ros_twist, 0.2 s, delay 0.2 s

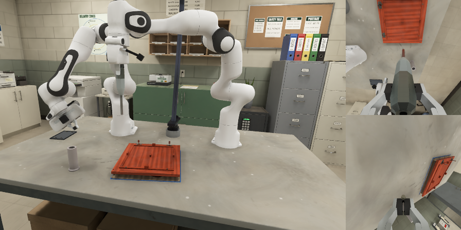R 350 -498 121, -1 61 -79, -25 76 60, 2. L 446 -160 447, 0 0 -100, 98 18 0, 34. Camera 1290 262 494, -95 -20 -25, -21 98 3

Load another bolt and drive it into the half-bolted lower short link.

right_twist: {linear: {x: 0.089, y: 0.173, z: 0.041}, angular: {x: 0.49, y: 0.80, z: -0.74}}
right_gripper: {position: 0.000}
left_twist: {linear: {x: 0.000, y: -0.001, z: 0.000}, angular: {x: 0.00, y: 0.00, z: 0.00}}
left_gripper: {position: 0.000}
